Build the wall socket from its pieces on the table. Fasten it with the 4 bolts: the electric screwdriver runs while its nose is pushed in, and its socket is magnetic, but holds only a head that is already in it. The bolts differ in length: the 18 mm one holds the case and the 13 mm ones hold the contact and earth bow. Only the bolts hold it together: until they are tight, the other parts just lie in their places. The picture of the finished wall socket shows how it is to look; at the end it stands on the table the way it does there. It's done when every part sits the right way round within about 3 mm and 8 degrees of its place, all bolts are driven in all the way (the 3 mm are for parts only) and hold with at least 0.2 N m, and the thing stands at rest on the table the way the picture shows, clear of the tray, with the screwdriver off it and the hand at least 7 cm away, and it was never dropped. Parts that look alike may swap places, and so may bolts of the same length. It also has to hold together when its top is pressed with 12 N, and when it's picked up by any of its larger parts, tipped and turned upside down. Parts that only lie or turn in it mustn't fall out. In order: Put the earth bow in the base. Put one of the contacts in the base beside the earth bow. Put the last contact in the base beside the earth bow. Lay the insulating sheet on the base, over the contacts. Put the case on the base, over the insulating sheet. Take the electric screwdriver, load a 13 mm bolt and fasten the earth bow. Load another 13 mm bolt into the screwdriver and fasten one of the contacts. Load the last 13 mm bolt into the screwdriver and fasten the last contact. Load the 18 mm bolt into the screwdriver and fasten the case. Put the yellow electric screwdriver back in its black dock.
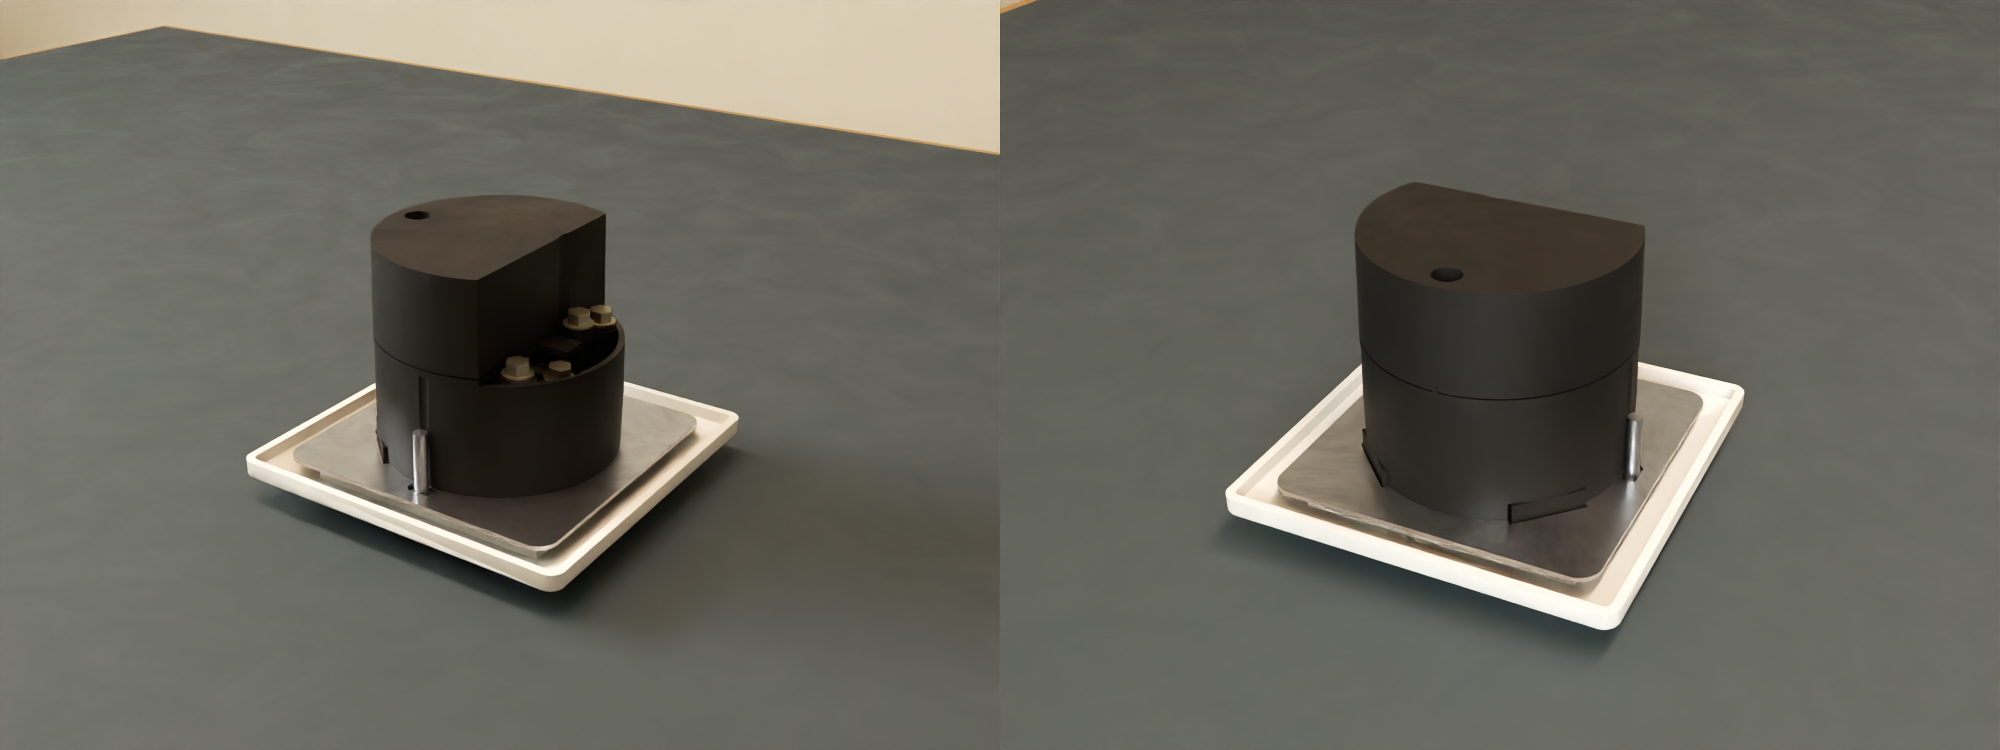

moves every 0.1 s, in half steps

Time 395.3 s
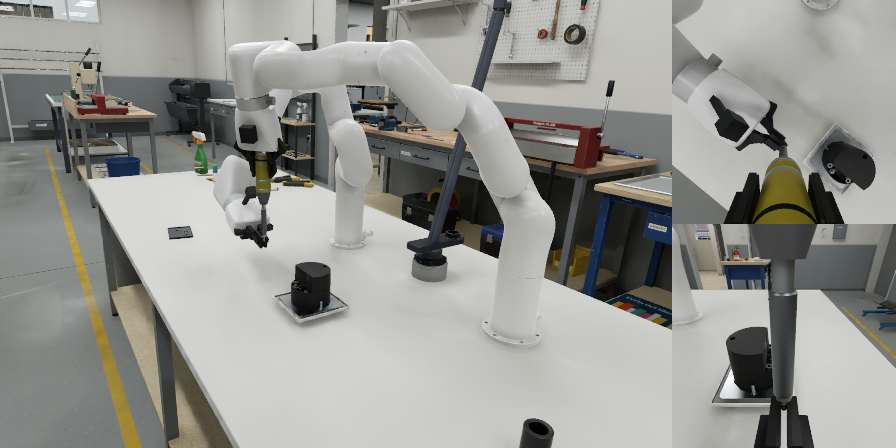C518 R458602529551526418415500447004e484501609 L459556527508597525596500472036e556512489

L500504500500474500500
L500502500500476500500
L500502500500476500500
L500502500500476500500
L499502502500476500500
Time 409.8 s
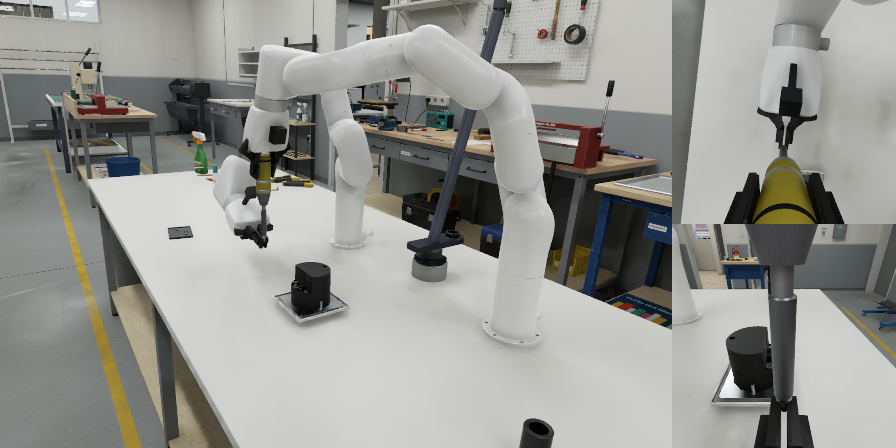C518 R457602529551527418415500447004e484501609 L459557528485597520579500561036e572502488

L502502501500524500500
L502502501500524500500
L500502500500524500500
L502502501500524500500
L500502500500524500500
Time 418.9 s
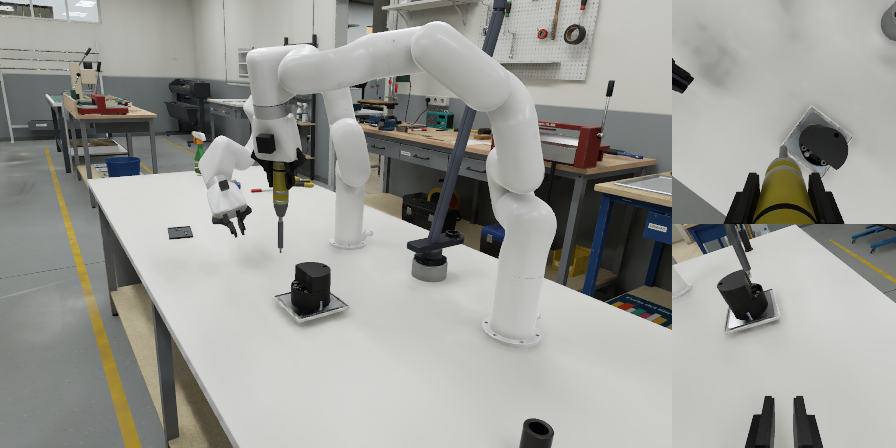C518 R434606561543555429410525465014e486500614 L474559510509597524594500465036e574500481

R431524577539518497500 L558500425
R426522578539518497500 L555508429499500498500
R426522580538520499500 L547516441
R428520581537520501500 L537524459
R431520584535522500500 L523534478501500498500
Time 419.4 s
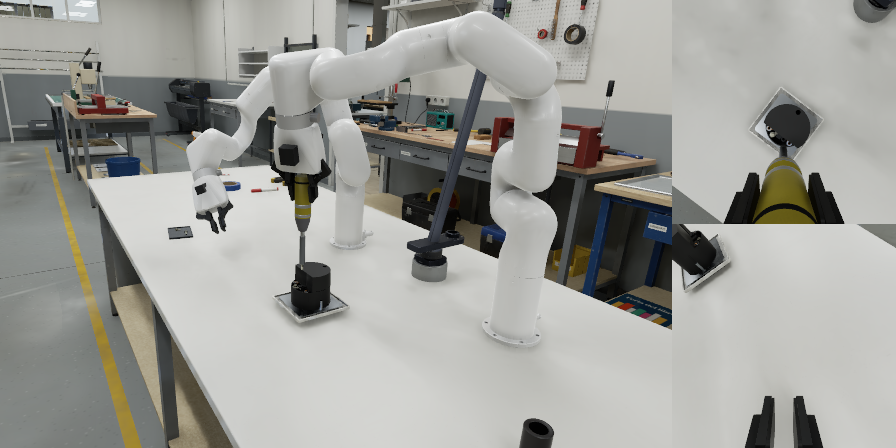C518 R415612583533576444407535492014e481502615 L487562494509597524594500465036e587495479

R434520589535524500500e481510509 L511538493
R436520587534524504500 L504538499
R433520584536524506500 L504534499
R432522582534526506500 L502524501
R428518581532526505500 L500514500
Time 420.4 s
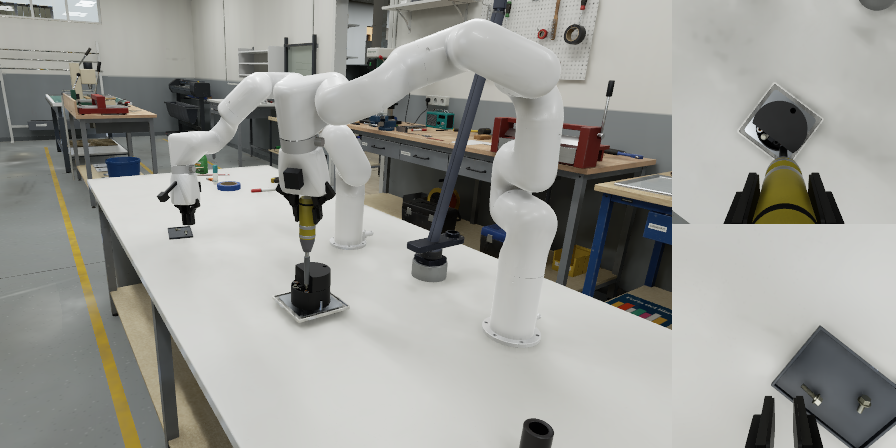C518 R378622627507599487416513553014e467512615 L489573492510596524594499465036e588495479

R450512562522522511500
R461508540514514508500
R476508530511510505500
R486504519
hold
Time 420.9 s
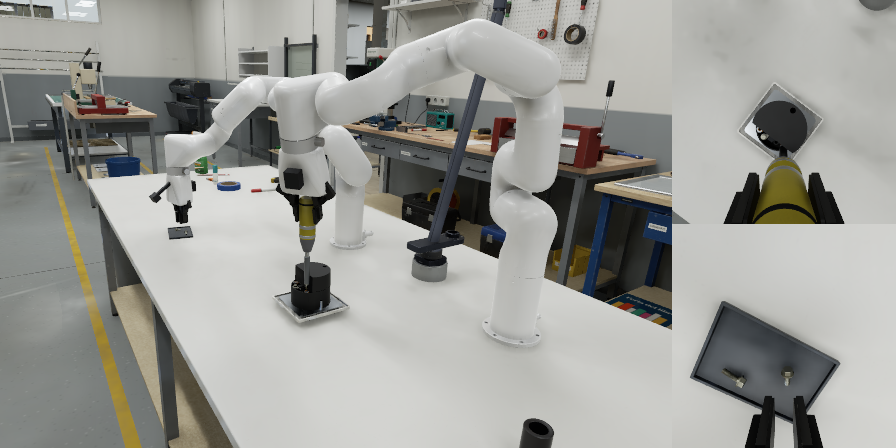C518 R370624639500600500423500564014e462517614 L489573492510596524594499465036e588495479

hold
hold
hold
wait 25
L500500500
L500502500
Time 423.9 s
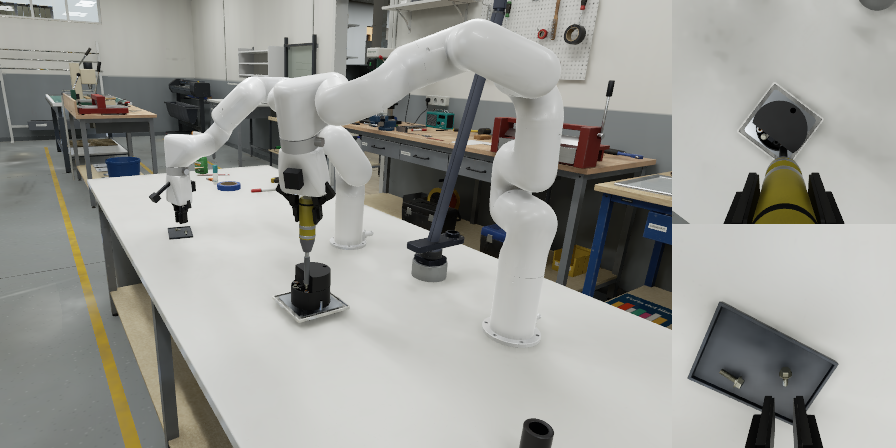C518 R369624639500600500423500564014e462517614 L489573492510596524594499465036e588495479

L502504501
hold
L500500500
L496500499
hold
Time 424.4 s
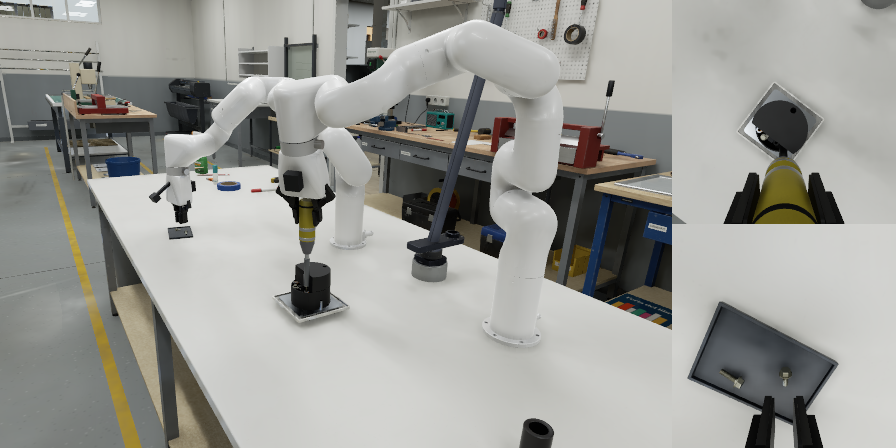C518 R369624639500600500423500564014e462517614 L488574492510596524593499465036e588495479

L502498499
L504498499
L501500502
L499500504
L498498501
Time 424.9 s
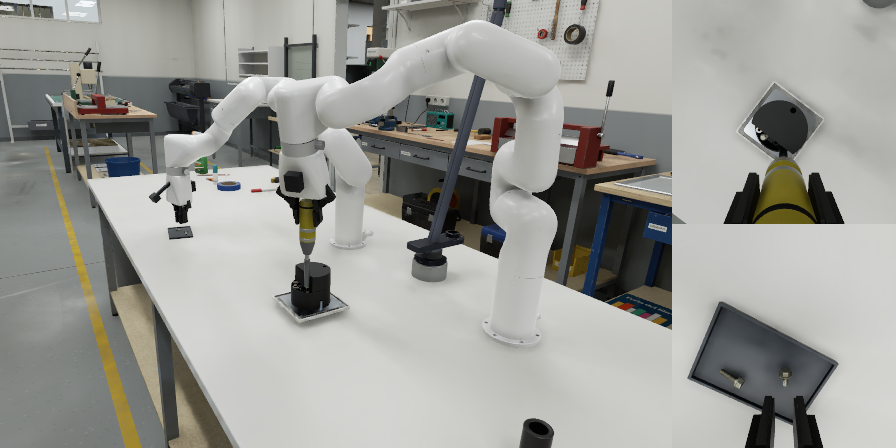C518 R369624639500600500423500564014e462517614 L489575493510597524594499465036e588495479

L498498499
L501502498
hold
hold
hold
L499498502
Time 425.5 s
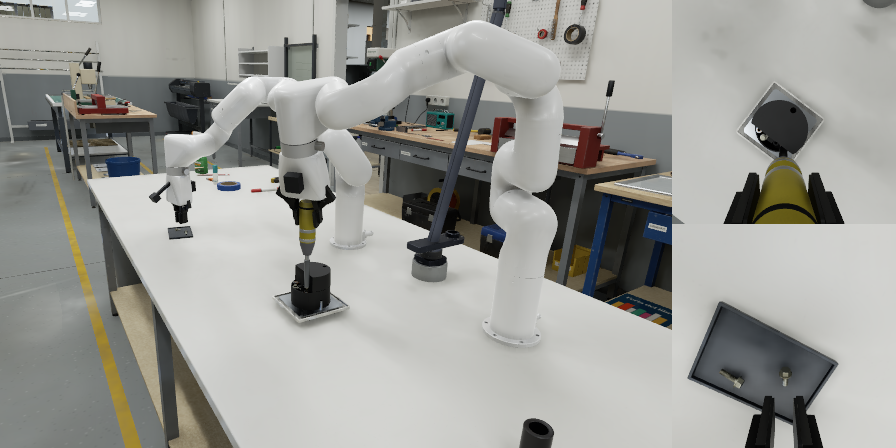C518 R369624639500600500423500564014e462517614 L489575492510596524594499465036e588495479

hold
hold
hold
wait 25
R498504499 L501500498
R498510501 L501502498
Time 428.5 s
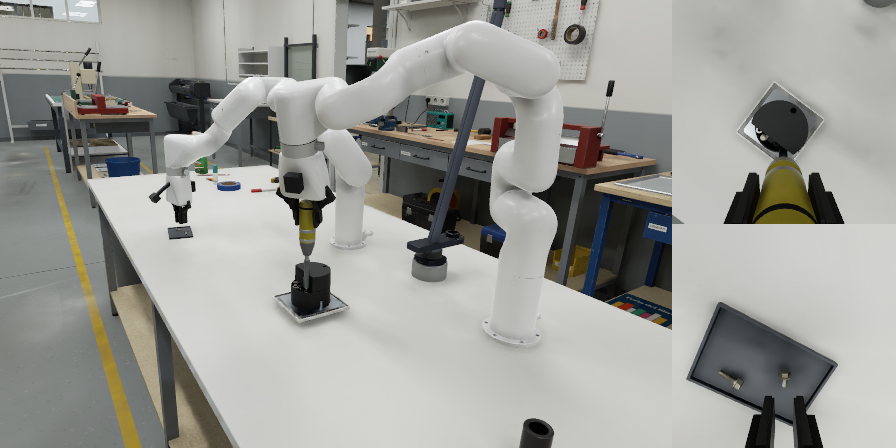C518 R369624639500600500423500564014e462517614 L489575493510597524593499465036e588495479

R498520501 L501504498
R498524501 L498504499
R500524500 L499502498
R502522501 L497502497
R502514501 L501502496
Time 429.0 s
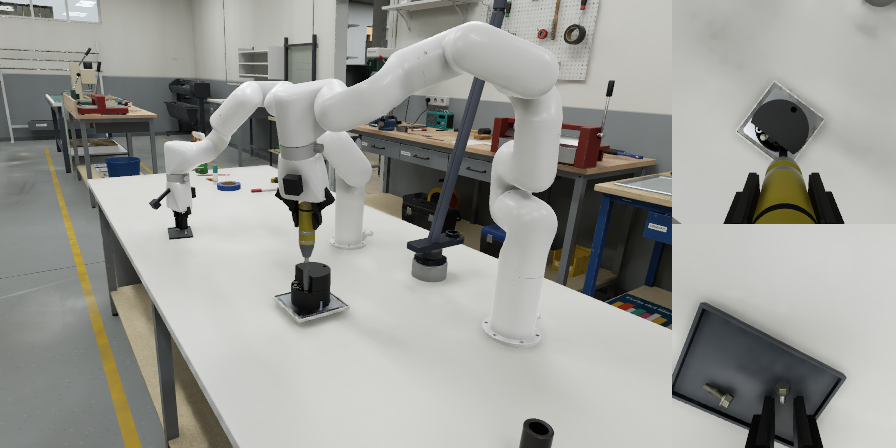C518 R369630639500600500423500564014e460520614 L488576492510596525594499465036e587495478

R501510498 L504500499
L504500501
R500502500500500500486 L499500504
R500502500 L498500501
R500496500 L500502500
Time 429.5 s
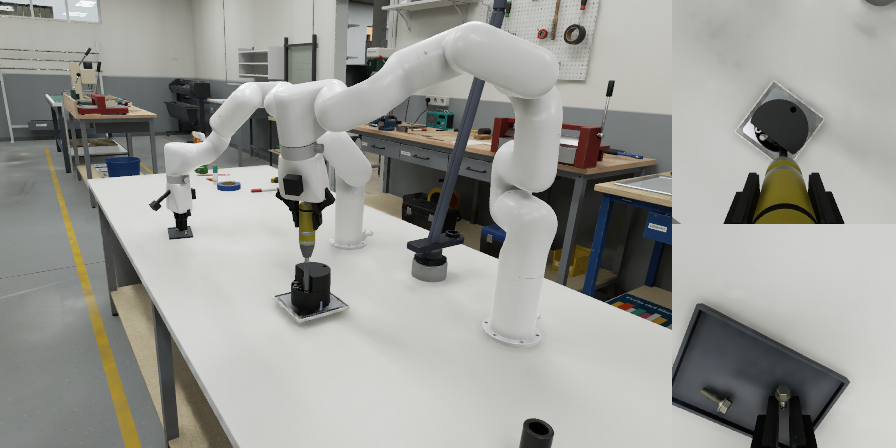C518 R369631639500600500423500564005e459520614 L489576492510597524593499465036e587495479

R500502500
L502504501
L502506501
L502508501
L500510500
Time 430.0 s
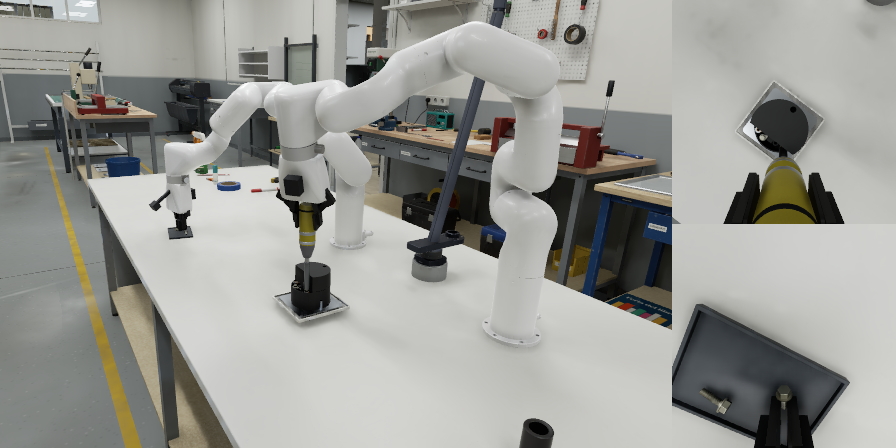C518 R369631639500600500423500564004e459520614 L489576492510596524594499465036e588495478

R500500500 L502512501
R502492501 L502512501
R501482502
R498466501
R496456499
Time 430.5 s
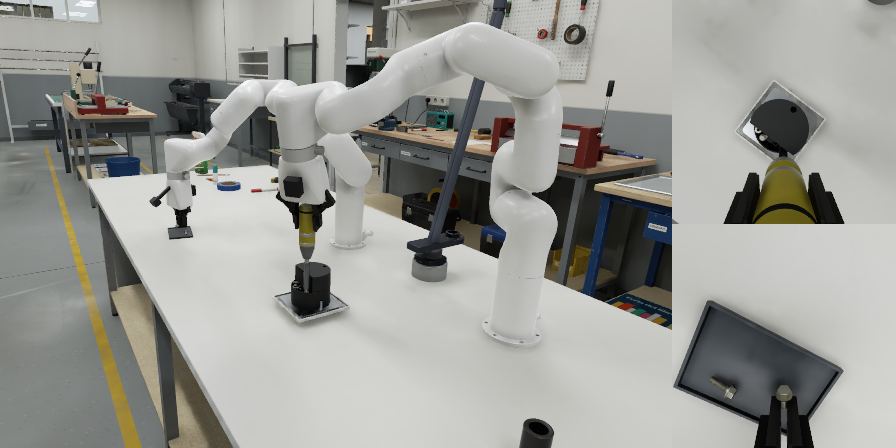C518 R369626639500600500423500564004e460519614 L489577492510596524594499465036e587495478

R497458495
R501472496 L502510499
R502488499
hold
L502510501
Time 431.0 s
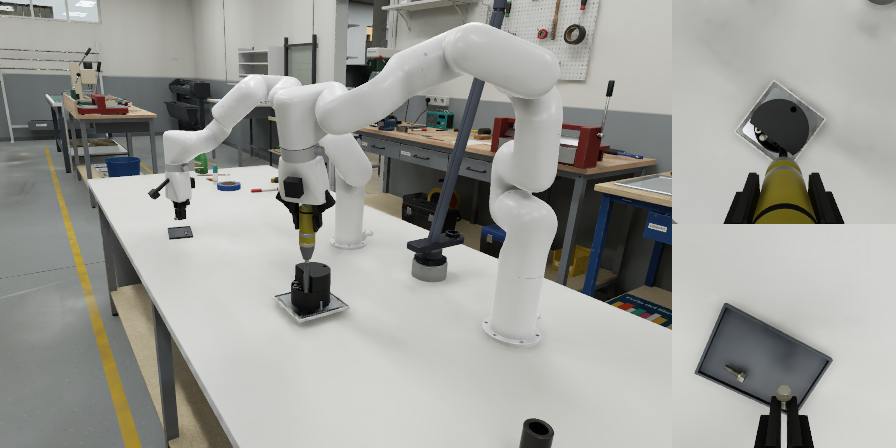C518 R369621639500600500423500564004e463516613 L489577492510596525594500465036e587495478

L502512501
hold
L502512501
hold
L500512500
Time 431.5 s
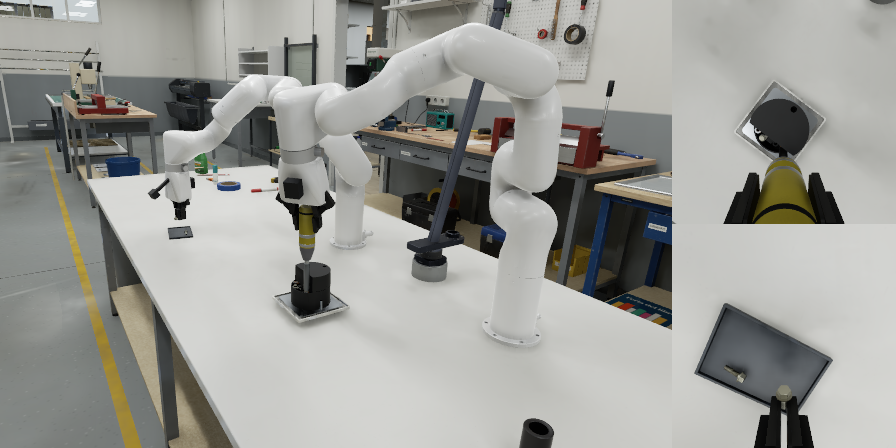C518 R369621639500600500423500564004e463516613 L489578492510596525594499465036e587495478

hold
L502512499
hold
L502512501
hold
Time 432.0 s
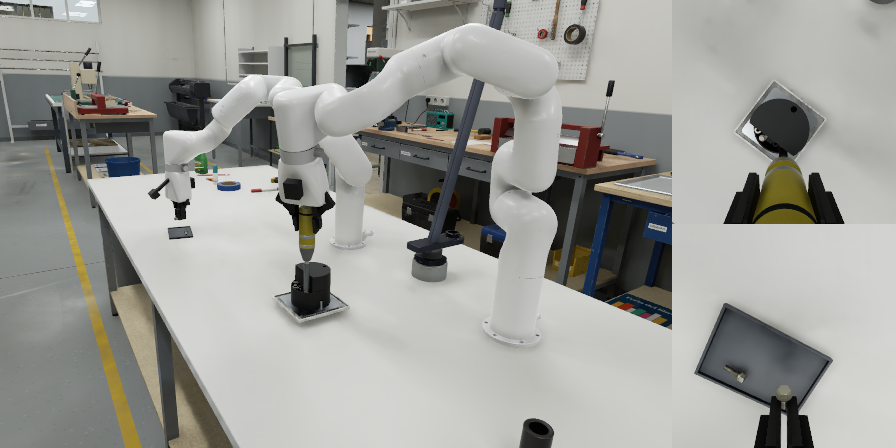C518 R369621639500600500423500564004e463516613 L488578492510596525594499465036e587495478

hold
hold
hold
hold
hold
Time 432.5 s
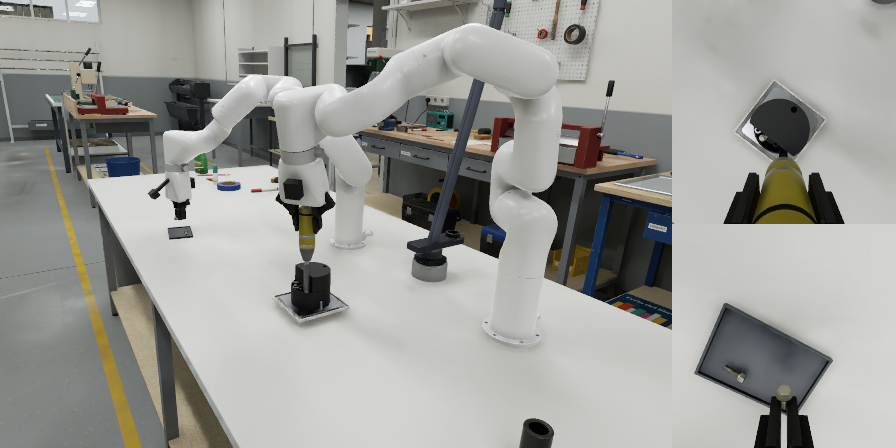C518 R369621639500600500423500564004e463516613 L489578492510596524594499465037e587495478

hold
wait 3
L501506498
L501500498
L501498498
L502498501
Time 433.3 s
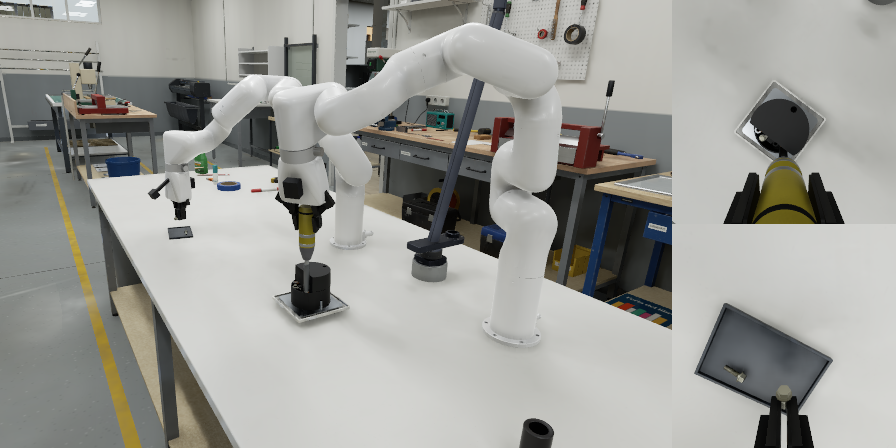C518 R369621639500600500423500564004e463516613 L488578492510596525594499465037e587495478

hold
L502500501
hold
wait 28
L500494500
L500482500
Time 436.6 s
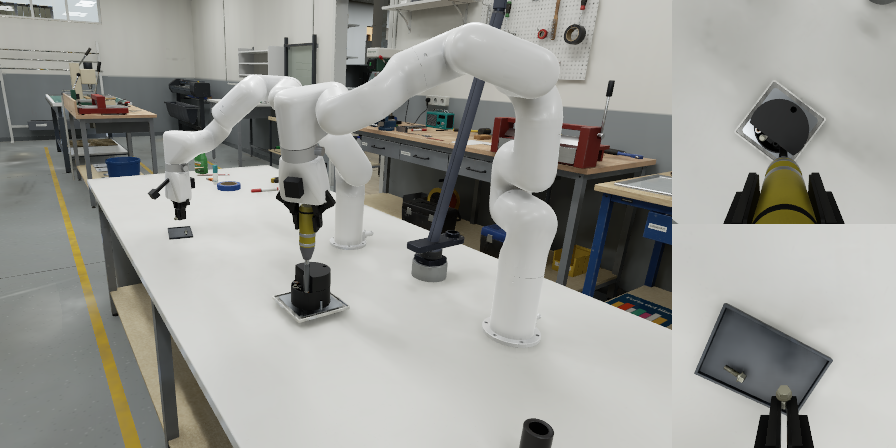C518 R369621639500600500423500564004e463516613 L489577492510596525594500465037e587495478

L501472498
L498474499
hold
hold
hold
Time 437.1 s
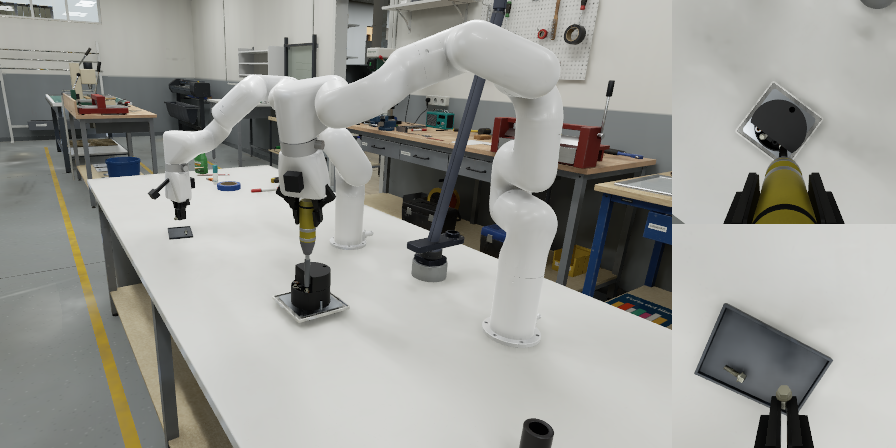C518 R369621639500600500423500564004e463516613 L489574492510596524594499465037e588495478

hold
hold
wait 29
R501500496 L500496500
R507500490499496498500 L498490499
R515498479495492494500 L496480499
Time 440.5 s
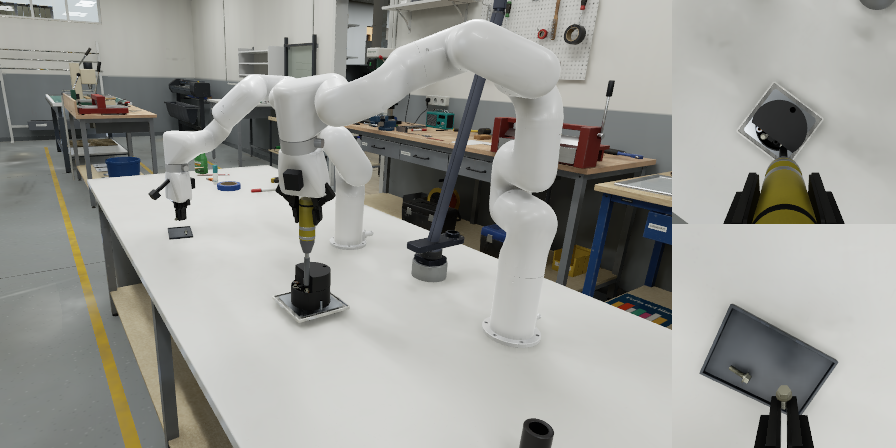C518 R370621637501600499422502563004e463516613 L488573492510596524594499465037e588495478

R525494466492486491500 L494464500
R536492450487478488500 L493450504
R547488435482470484500 L486436511
R560484424479466479500 L480426519
R567476416477464479500 L470424531
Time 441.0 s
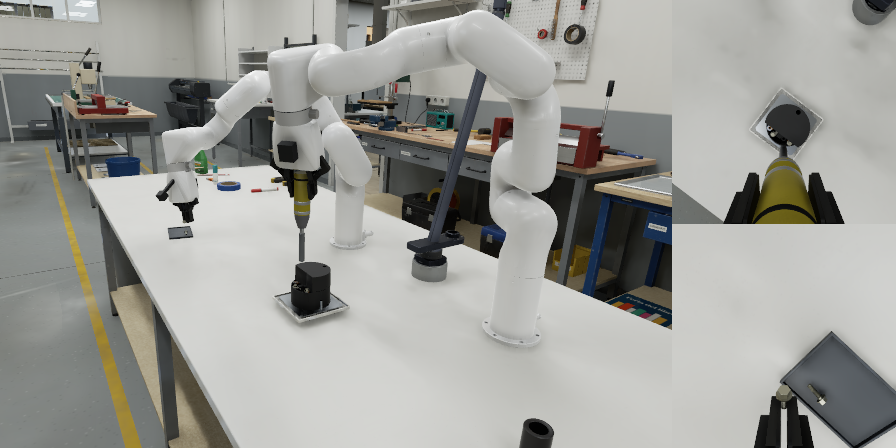C518 R382618621516598487411520541004e467512613 L485558495510596524594500465037e586496479

R569476414475464480500 L463428539
R570480412473462479500 L460440549
R568482412470464481500 L456446556
R568482414468466482500 L448462562
R567480416467466484500 L443474566
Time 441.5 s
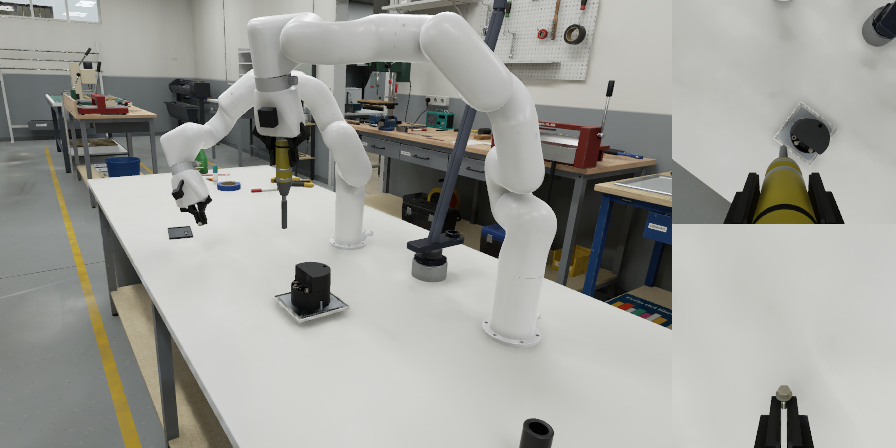C518 R400612598538588471408540502004e471509613 L473544509510597524594499465037e572501480

R565480415465466485500 L443484573
R564480413463468485500 L447486574
R563480416462472487500e498502506 L454490562
R564478413460470488500 L462496549
R563474415459472490500 L478500533
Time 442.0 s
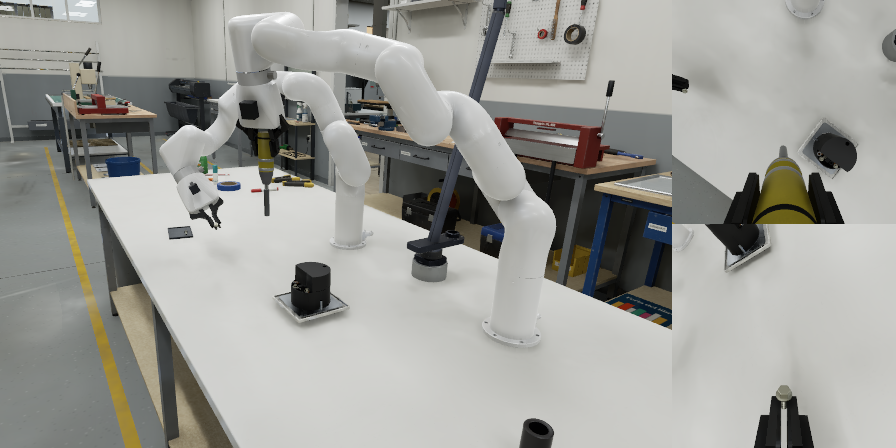C518 R417606575557570458419543461004e472508613 L461543525510597524594499465037e551517488

R564472413459474490500 L489502517
R567474416459478490500
R569472414457478491500
R569474414454480493500
R568476414454482494500
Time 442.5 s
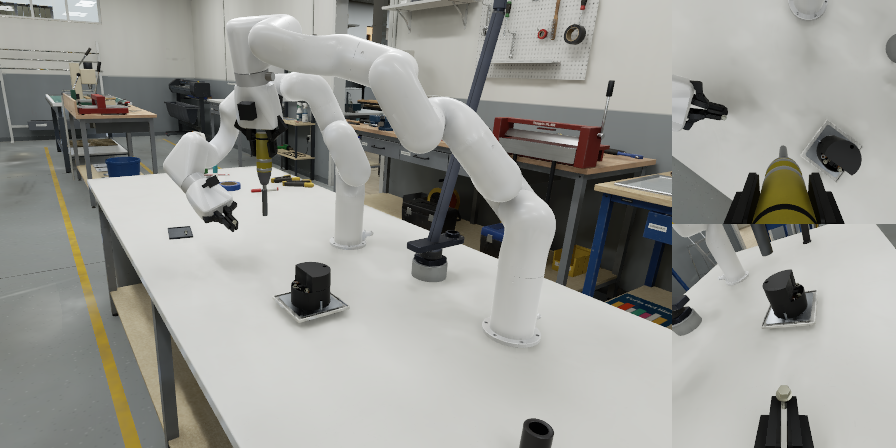C518 R435599552571547448433526431004e472508611 L460543527510596524594499465037e548521489

R569480416454484493500
R565482421456486493500
R560484430462490495500 L500498500
R557486436470492497500
R548490450480494498500
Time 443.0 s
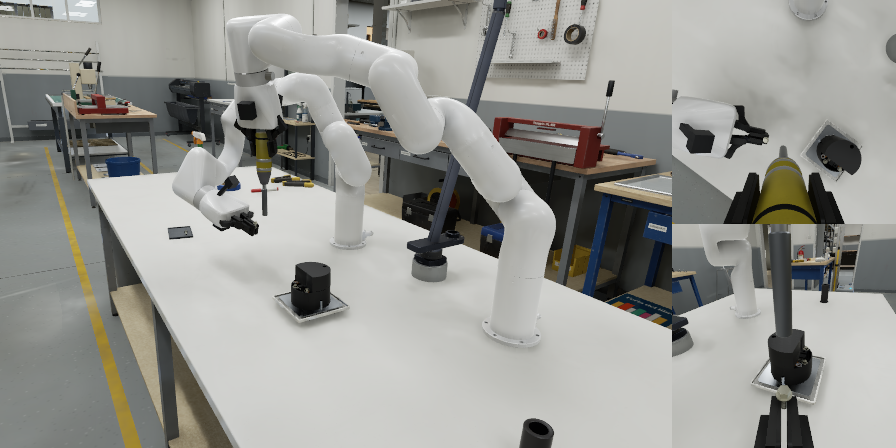C518 R451595534579527445442504419004e471509608 L460543527510597524594499465037e548521489

R536494465488498498500
R527500479494500498500
R519500487
hold
R502500501
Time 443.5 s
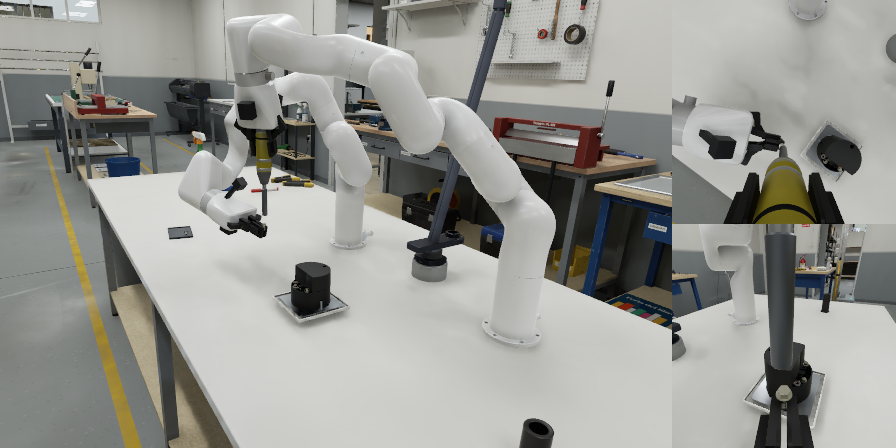C518 R457594528580523444443500418004e472509606 L460543527510597524594499465037e548521489

hold
hold
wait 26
L500502500
L498508499
L498516499
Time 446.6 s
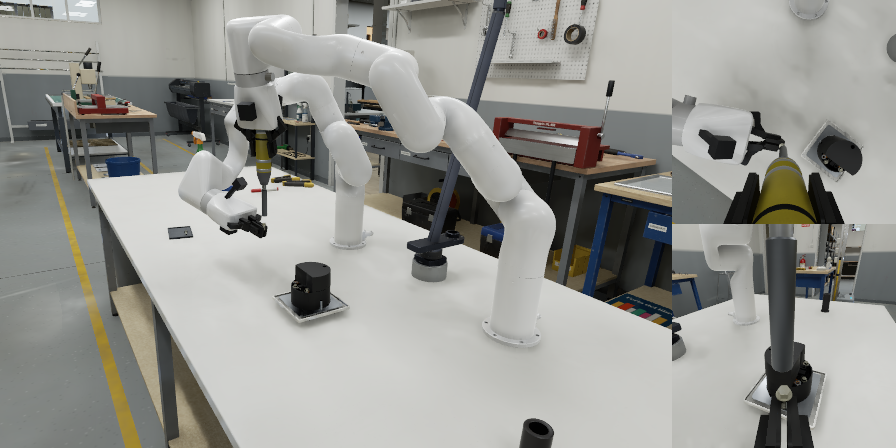C518 R457595528580523444443500418004e472509607 L460544527510597524594499465037e548520489

L498520499
L500514500
L500506500
hold
hold
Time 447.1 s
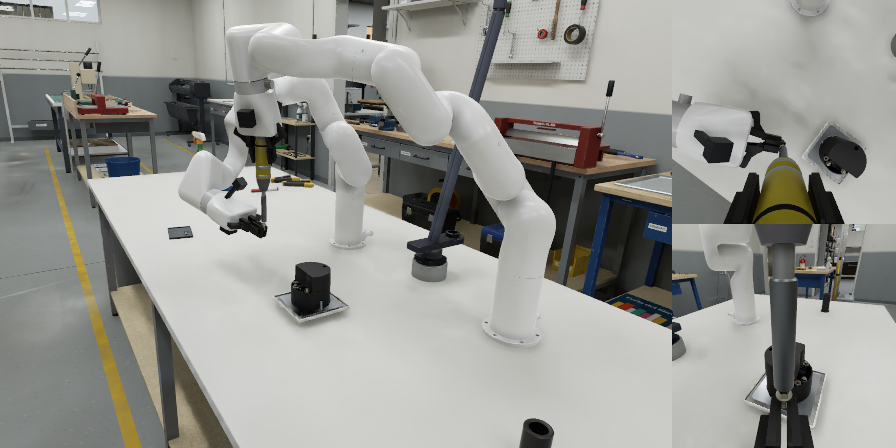C518 R457595528580523444443500418004e472509607 L459547527510597524594499465037e551517488

R500498500 L501500498
hold
hold
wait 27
L500500500
L500502500
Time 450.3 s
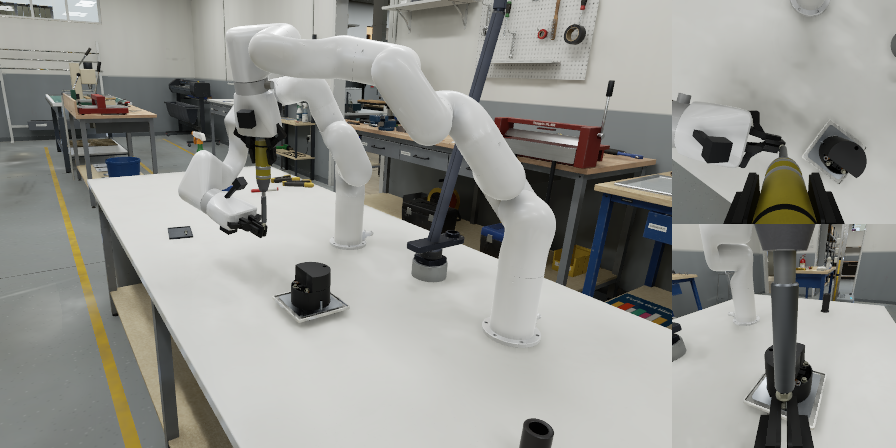C518 R457594528580523444443500418004e472509607 L459548527510597524594499465037e551517488

L500502500
L500502500
hold
L500504500498496499500
L500504500498486499500
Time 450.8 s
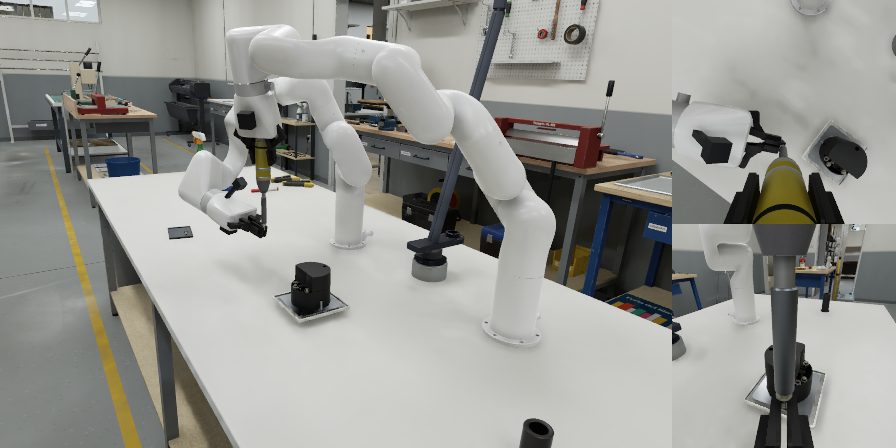C518 R457595528580523444442500418004e472509607 L459548527510597524594499466037e552516488

L500502500500478500500
L500502500500476500500
L500502500498476499500
L500502500498476499500
L500502500500476500500
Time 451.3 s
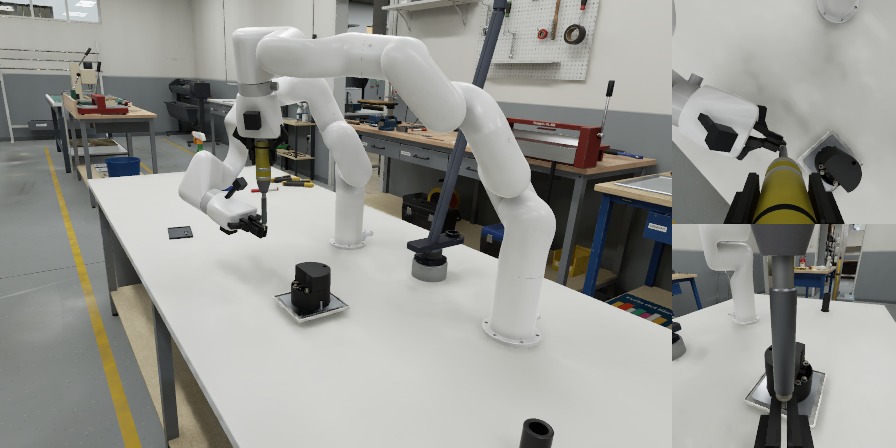C518 R457595528580523444443500418004e472509607 L459548527504597525599499486037e557511487

L500502500500476500500
R500498500 L500500500498476499500
L500500500498476499500
L500500500500476500500
L500500500500476500500
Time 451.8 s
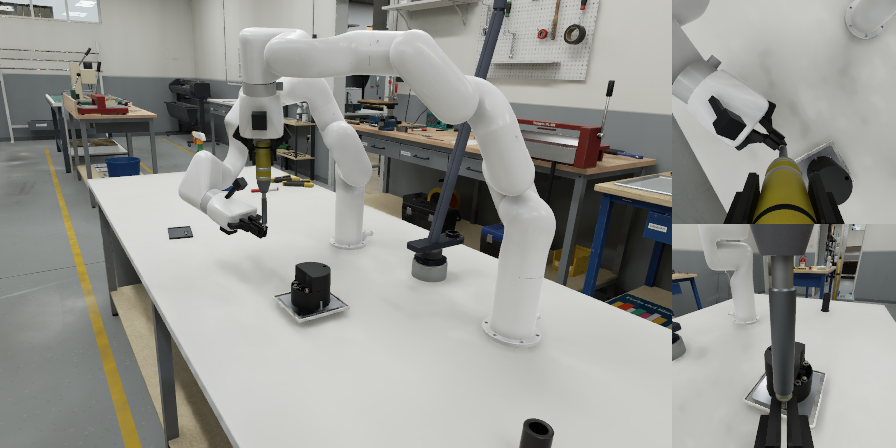C518 R457595528580523444443500418004e472509606 L459548527499597526600499509037e562507487

L499500502498476499500
L500500500498476499500
L500500500500476500500
L499500498500476500500
L500500500498476499500
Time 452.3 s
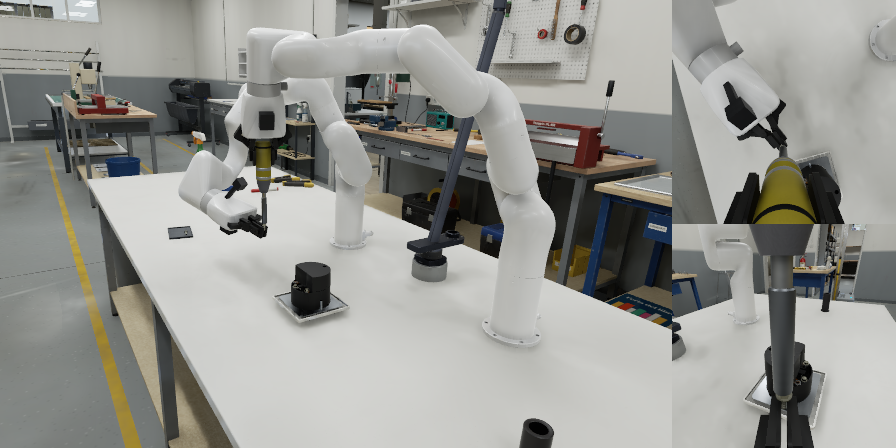C518 R457595528580523444443501418004e472509607 L459548527493597525595499531037e566505487

L500500500498476499500
L500498500500476500500
L498500499500474500500
L500500500500476500500
L499500502498476499500
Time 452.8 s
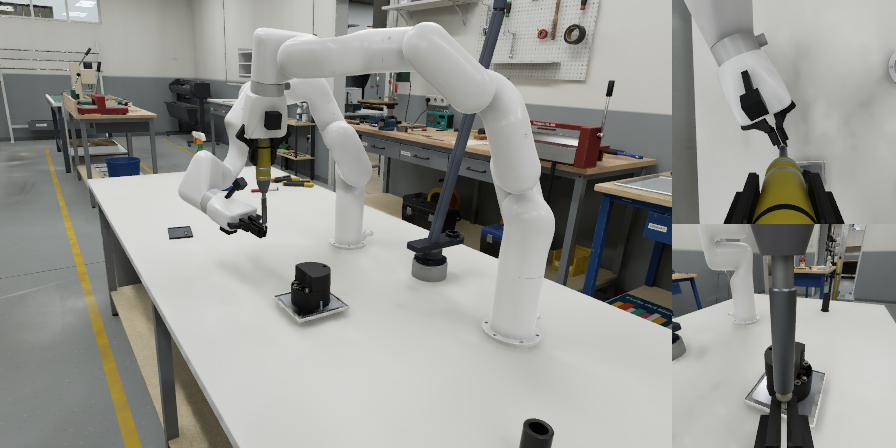C518 R457595528580523444443500418004e472509607 L459548527488597522585499552037e569503488

L499498502498476501500
L499500502499476502500
L499500498500476500500
L499500498500476500500
L500500500500480500500
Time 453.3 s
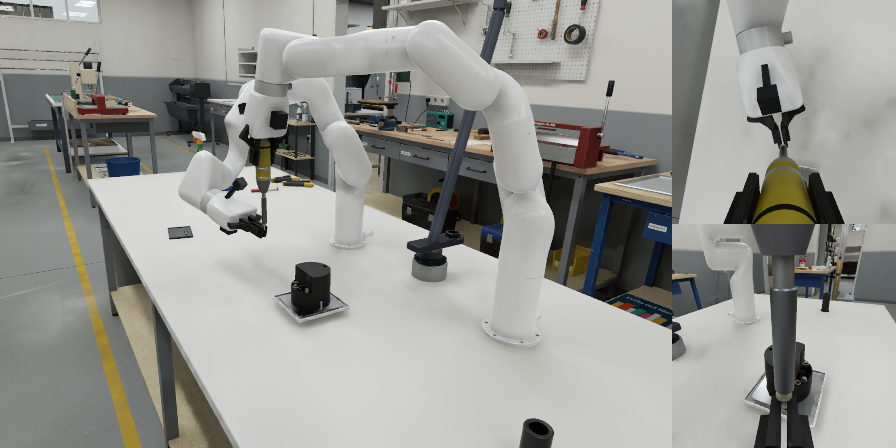C518 R457595528580523444443500418004e472509607 L459548527483597518571499570037e572502488

hold
L500500500
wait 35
L500498500
L500494500
L499488502
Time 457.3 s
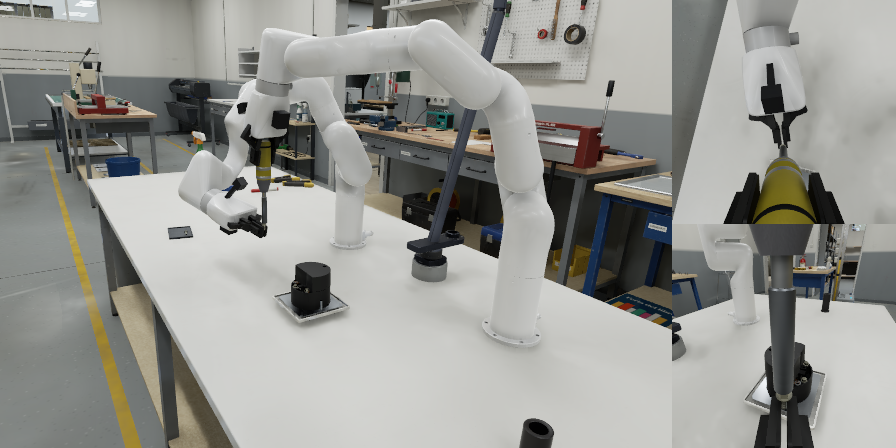C518 R457594528580523444443500418004e472509607 L459548527483597517568499573037e572502488

L499482502
L500474500
L501472498
R500502500 L499482498
hold
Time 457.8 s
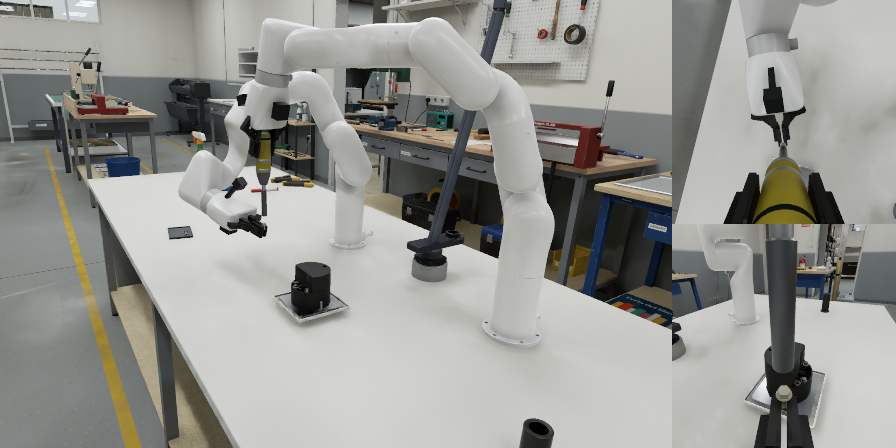C518 R457595528580523444443500418004e472509607 L459543527482597517568500573037e571502489

L500498500
hold
hold
hold
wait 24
L498500501
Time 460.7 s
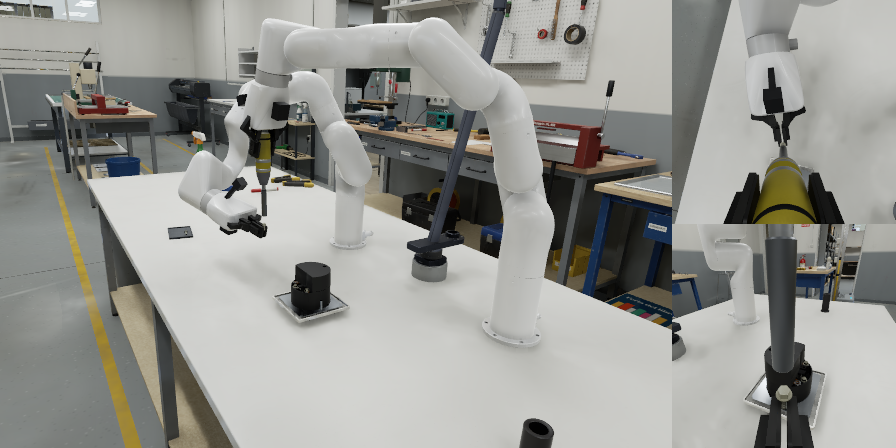C518 R457595528580523444443500418004e472509607 L459543527482597517568500573037e571502489

L493504502499500496500
L489510501500500494500
L485516500500500492500
L486514498500500494500
L494512500
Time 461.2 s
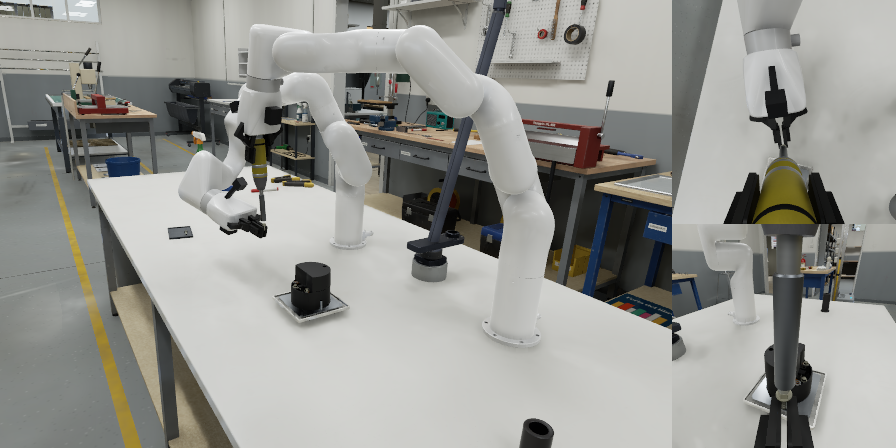C518 R457595528580523444443500418004e472509607 L456547527488598517568496573037e565506490

R500498500
L502498501
hold
hold
L500498500
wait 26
L500500500
L500502500
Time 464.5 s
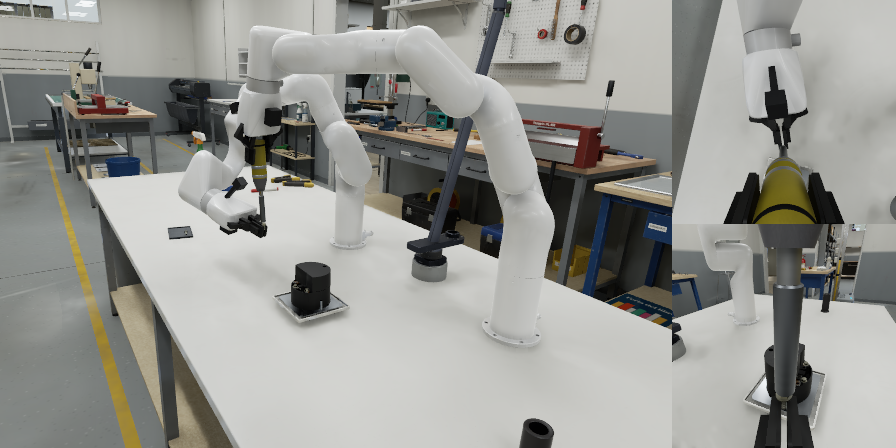C518 R457594528580523444443500418004e472509607 L456547527488598517568496573037e565506490

L502502501
L502502501
L500502500
L501504498500502500500
L501506498500510500500
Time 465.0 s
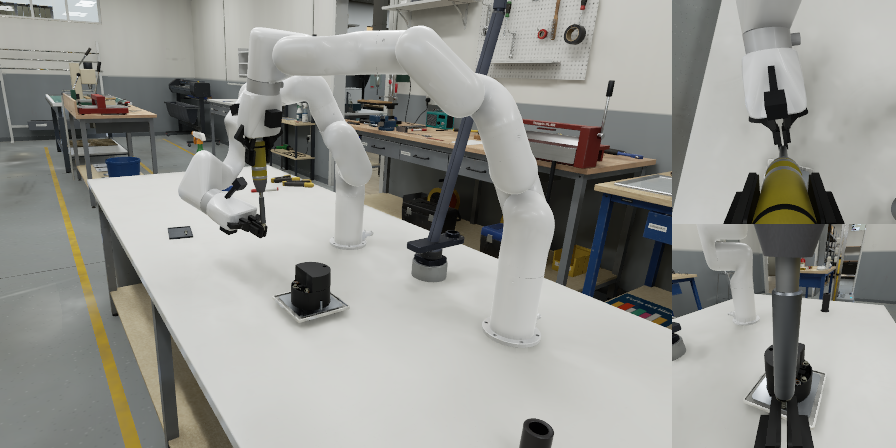C518 R457594528580523444442501418004e472509607 L456548528487598517568496573037e565506490

L502504499501520498500
L502504501501524498500
L501504502501524498500
L499504502502524499500
L500502500502524499500
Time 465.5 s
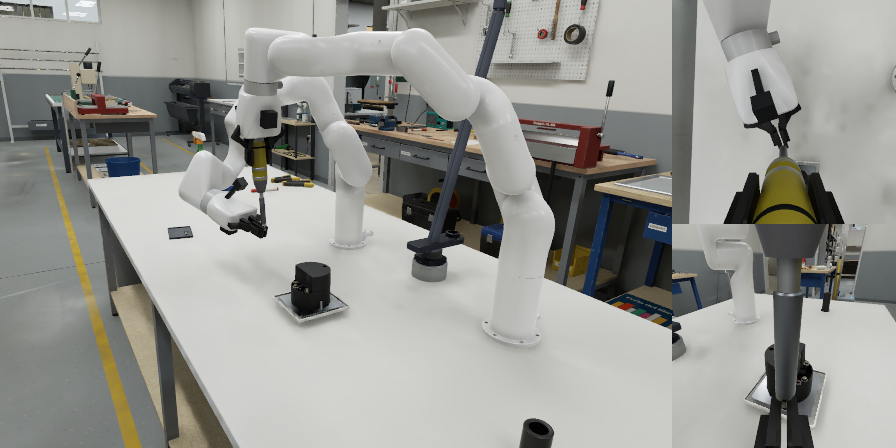C518 R457595528580523444443500418004e472509606 L456549528492598520582495557037e563507489

L500502500502526501500
L502502501500524500500
L500502500502524499500
L501502498502524499500
L500500500502524499500
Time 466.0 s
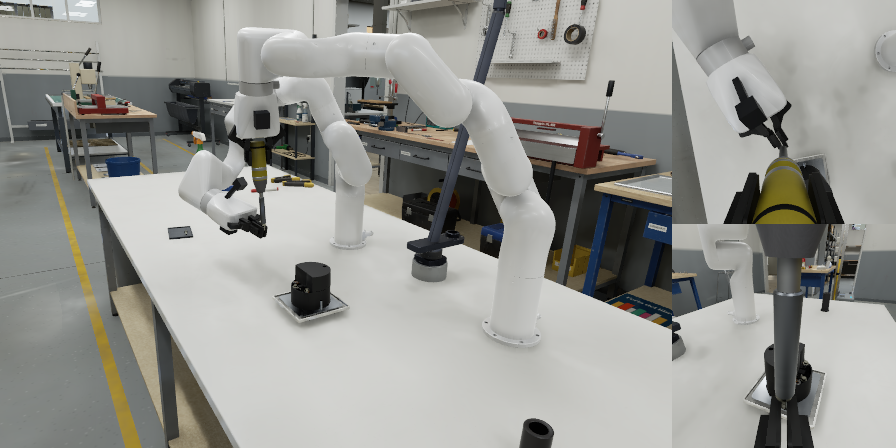C518 R457595528580523444442500418004e472509606 L456549527497597523593494537037e559510489

L501500502500524500500
L500500500500524500500
L500500500502524501500
L498500499502524499500
L499498502502526501500
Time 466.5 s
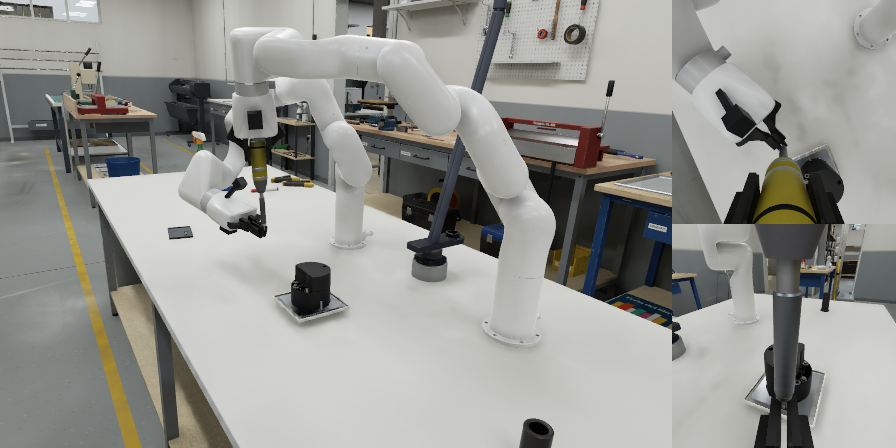C518 R457594528580523444442500418004e472509607 L456548528503597524599493515037e554515489

L499500502502526501500
L500498500502524501500
L500500500502524501500
L500498500502524501500
L498498499502524501500
